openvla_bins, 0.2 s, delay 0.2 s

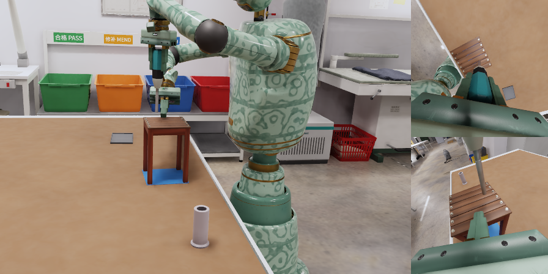R -148 -83 1578, 1 72 -70, -100 -4 -5, 0. L -158 -233 1479, -6 96 29, -90 -17 39, 34. Base. Camera 588, 5 -96 -28

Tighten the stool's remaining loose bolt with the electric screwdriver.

128 128 128 128 128 128 0 155 130 122 129 128 128 0 128 128 128
